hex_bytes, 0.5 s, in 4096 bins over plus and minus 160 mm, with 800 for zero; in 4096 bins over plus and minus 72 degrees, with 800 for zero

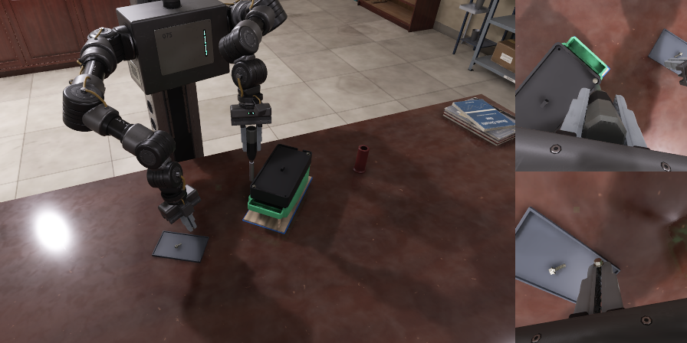R -202 870 788, 22 97 1, 70 -16 70, 4. L -18 657 900, 2 97 -25, -99 0 -10, 29. Base. Camera 922, 0 64 77, 100 0 0

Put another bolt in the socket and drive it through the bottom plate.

8AE9A980677A71646DFFE6F088A7CE7FC80080DFFF800800800
